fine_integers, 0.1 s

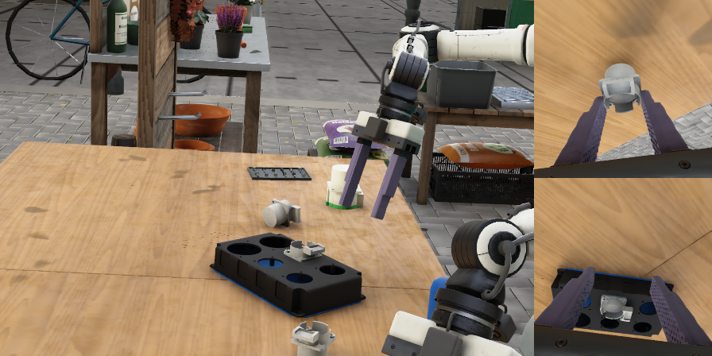R 466 -37 879, 28 22 -94, -61 80 1, 73. L 511 744 831, 32 42 -85, -79 61 0, 46. Base. Camera 690 1506 1363, -3 -96 -27, -100 1 6
46578,-3680,87896,-8914,26515,1766,7316,51089,74359,83115,-11586,23536,3292,4582,0,0,0

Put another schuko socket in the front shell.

46575,-3689,87896,-8912,26514,1767,7316,52286,73650,85921,-11189,23827,3204,3584,0,-1,0
